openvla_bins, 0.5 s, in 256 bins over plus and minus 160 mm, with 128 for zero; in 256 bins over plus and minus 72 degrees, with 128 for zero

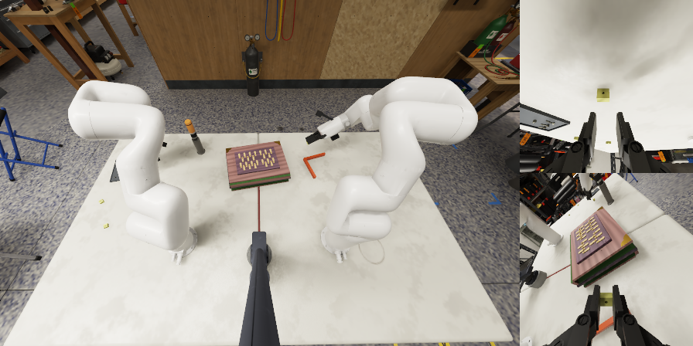R 259 -172 870, -84 42 34, 13 -45 88, 16. L -568 -47 901, -18 83 53, 91 34 -22, 27. Camera 794, 0 -53 -85

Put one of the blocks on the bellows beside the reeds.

51 151 133 170 81 140 0 128 128 128 128 128 128 77
